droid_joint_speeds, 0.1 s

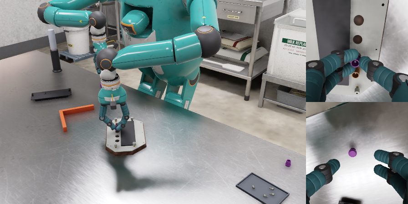R joints 74 47 -72 137 68 -94 29, 272 -97 70, 0 -1 -100, 26 97 -1, 47, tips 0 -33 145, 12 31 147, -12 31 147. L joints 72 57 -64 93 -102 84 8, 492 233 41, -4 2 -100, 74 -67 -4, 2, tips 0 11 145, 12 -6 146, -12 -9 147. Torso joints 456. Base. Camera 1081 932 608, -66 -59 -47, -66 75 -1

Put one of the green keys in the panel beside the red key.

[0.00, 0.00, 0.00, 0.00, 0.00, 0.00, 0.00, 0.62, 0.000, 0.000, 0.000, 0.000, 0.000, 0.000, 0.000, 0.000, 0.000, 0.00, 0.00, 0.00, 0.00, 0.00, 0.00, 0.00, 1.00, 0.000, 0.000, 0.000, 0.000, 0.000, 0.000, 0.000, 0.000, 0.000, 0.000, 0.000, 0.000, 0.00]
